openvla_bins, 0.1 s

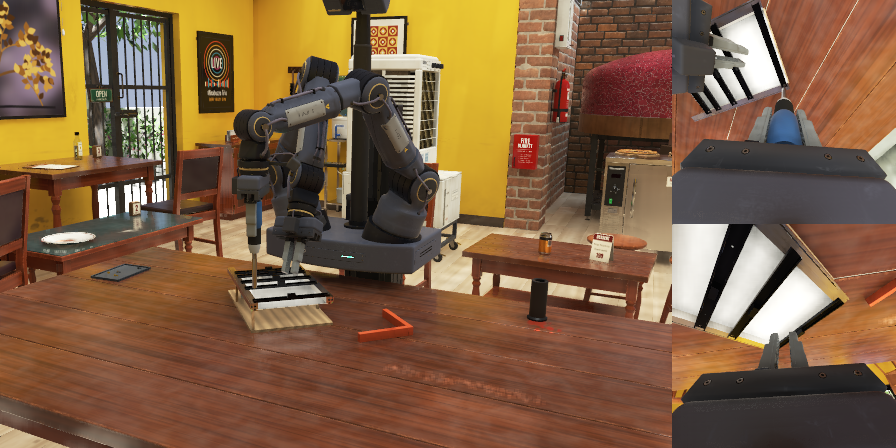R -107 104 1530, -17 95 -26, 89 4 -45, 14. L -180 11 1423, -3 98 20, -11 20 -97, 34. Base. Camera 535, 2 -98 -20

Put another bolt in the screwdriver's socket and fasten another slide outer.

114 127 137 129 142 127 25 128 126 128 128 128 128 55 128 128 128
